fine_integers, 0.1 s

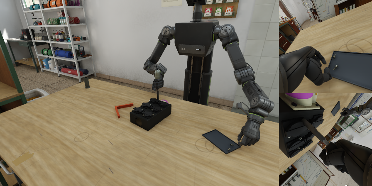R 557 -71 183, 96 -26 -14, 22 95 -20, 0, tips 30 53 86, 17 30 58, 5 26 62, -7 23 59, -18 23 58. L 603 427 30, 8 -33 -94, -97 -22 0, 4, tips 14 -27 90, 15 -51 92, 6 -37 62, -8 -34 55, -18 -33 50. Base. Camera 1338 426 577, -72 -55 -42, -59 81 -5
55706,-7145,18297,482,17258,-3459,0,2956,5349,8592,1678,3032,5842,472,2614,6208,-720,2282,5893,-1764,2290,5799,60295,42675,2993,22683,-18049,3986,425,1405,-2714,9038,1503,-5137,9174,564,-3660,6201,-800,-3354,5550,-1767,-3252,4981,0,0,0

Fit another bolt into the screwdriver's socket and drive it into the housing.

55692,-7136,18319,513,17283,-3444,0,2879,5520,8531,1677,3734,4645,400,3924,4919,-900,3685,4494,-1945,3400,3618,60322,42751,2818,22242,-18363,3963,381,1409,-2716,9038,1449,-5102,9190,561,-3671,6166,-801,-3355,5561,-1733,-3256,4901,1,9,0
